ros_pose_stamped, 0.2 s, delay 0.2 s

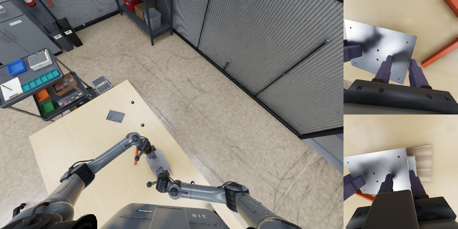R 126 68 63, 20 12 -97, -78 -58 -23, 41. L 237 148 63, -23 -18 -96, 77 57 -29, 41. Base. Camera 216 4 995, 36 2 -93, 7 -100 0
right_pose: {position: {x: 0.1263, y: 0.0682, z: 0.0631}, orientation: {x: -0.887, y: 0.448, z: -0.061, w: 0.097}}
right_gripper: {position: 0.0412}
left_pose: {position: {x: 0.2369, y: 0.1485, z: 0.0627}, orientation: {x: -0.445, y: -0.884, z: 0.132, w: 0.062}}
left_gripper: {position: 0.0409}
base: {forward: 0.0000, left: 0.0000, turn_left: 0.000}

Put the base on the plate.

right_pose: {position: {x: 0.1081, y: 0.0555, z: 0.0652}, orientation: {x: -0.884, y: 0.448, z: -0.065, w: 0.117}}
right_gripper: {position: 0.0357}
left_pose: {position: {x: 0.1988, y: 0.1194, z: 0.0620}, orientation: {x: -0.444, y: -0.881, z: 0.149, w: 0.069}}
left_gripper: {position: 0.0360}
base: {forward: -0.0001, left: -0.0002, turn_left: 0.000}
